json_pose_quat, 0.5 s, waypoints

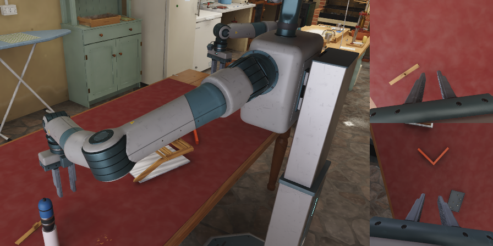R 473 -371 1019, 0 0 -100, 96 -28 0, 39. L 532 540 852, -1 0 -100, -24 -97 0, 36. Camera -262 1065 1594, 48 -75 -46, -82 -56 6
{"right": {"position": [0.473, -0.371, 1.019], "rotation": [0.002, -0.799, -0.601, 0.000], "gripper": 0.039}, "left": {"position": [0.532, 0.540, 0.852], "rotation": [0.002, 0.993, -0.121, -0.003], "gripper": 0.036}}

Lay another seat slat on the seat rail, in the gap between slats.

{"right": {"rotation": [-0.002, -0.800, -0.600, 0.005]}, "left": {"position": [0.547, 0.652, 0.818], "rotation": [-0.001, 0.996, 0.084, -0.001], "gripper": 0.040}}
